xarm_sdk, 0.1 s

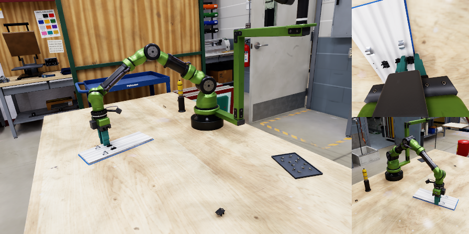R 519 -56 22, 0 0 -100, 24 -97 0, 23. Camera 621 1013 473, -38 -86 -33, -90 43 -8
arm.set_servo_cartesian([519.4, -56.3, 22.0, -180.0, 0.1, 14.1])
arm.set_gripper_position(209)

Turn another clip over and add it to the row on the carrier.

arm.set_servo_cartesian([519.4, -56.3, 23.5, -180.0, 0.0, 14.1])
